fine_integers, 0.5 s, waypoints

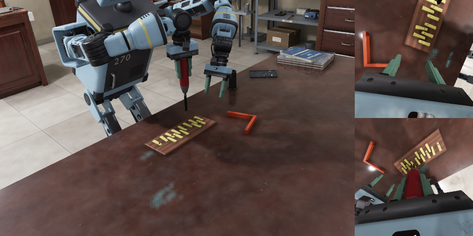R 555 -67 259, 0 -1 -100, -35 -94 1, 33. L 558 100 116, 6 -37 -93, -99 -14 0, 65. Base. Camera 1437 -889 731, -66 58 -48, 69 72 -8
55482,-6683,25930,30842,-5566,-39,3326,55777,9972,11631,21588,-18722,4266,6522,0,0,0

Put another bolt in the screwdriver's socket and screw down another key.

55463,-5444,26723,30839,-5571,-57,24,56352,21447,14912,26220,-15120,2679,5126,-8,5,0
